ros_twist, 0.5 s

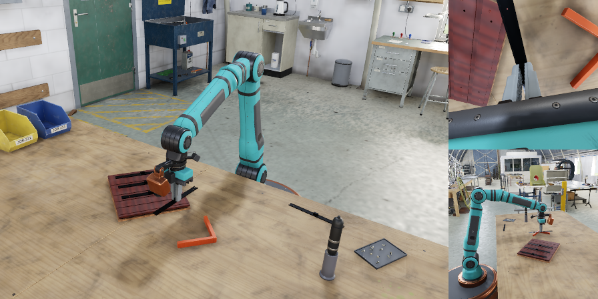R 727 45 95, -1 -1 -100, 3 100 -1, 7. Base. Camera 1671 808 858, -77 -47 -43, -54 84 5

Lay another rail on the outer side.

twist: {linear: {x: 0.001, y: -0.109, z: -0.043}, angular: {x: 0.00, y: -0.01, z: -0.91}}
gripper: {position: 0.000}
cmd_vel: {linear: {x: 0.000, y: 0.000}, angular: {z: 0.000}}
